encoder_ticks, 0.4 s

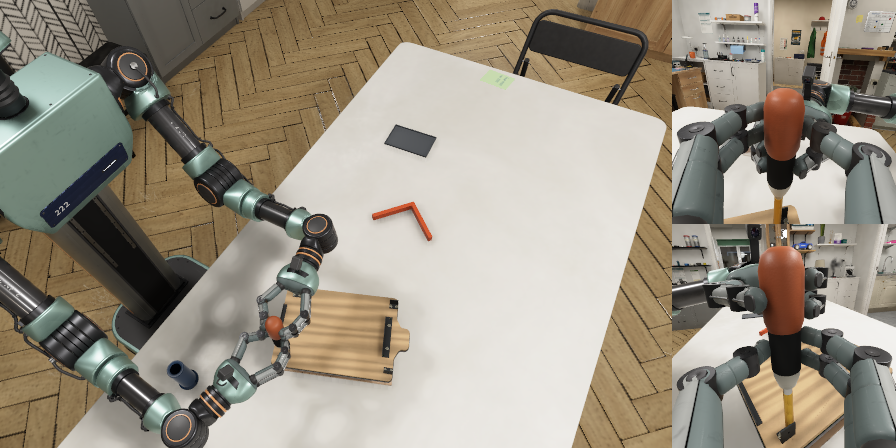R joints 36 5 57 93 -82 2, 645 -52 204, 19 98 -1, 98 -19 2, 23, tips 0 -19 143, 12 21 145, -12 21 145. L joints 38 -6 61 83 -79 9, 646 -44 249, 15 -99 0, -99 -15 0, 26, tips 0 21 144, 12 -22 146, -12 -22 146. Torso joints 671. Base. Camera 949 -234 1088, -32 46 -83, 86 51 -5
2458,2104,2700,3105,1118,2076,23,0,-19,143,12,21,145,-12,21,145,2485,1982,2741,2998,1155,2155,26,0,21,144,12,-22,146,-12,-22,146,671,0,0,2048

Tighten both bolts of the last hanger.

2453,2105,2715,3103,1119,2087,8,0,7,131,12,0,137,-12,-3,135,2483,1981,2754,2994,1154,2167,11,0,-9,129,12,5,134,-12,4,135,671,0,0,2048
